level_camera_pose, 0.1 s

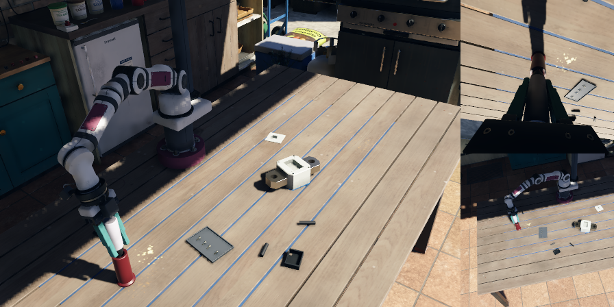R -297 736 727, 21 97 -11, 45 0 89, 33. Camera 860, -2 56 83, 100 4 0
R426684432521597489545500589033

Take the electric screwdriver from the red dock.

R426675432521597489545500589000
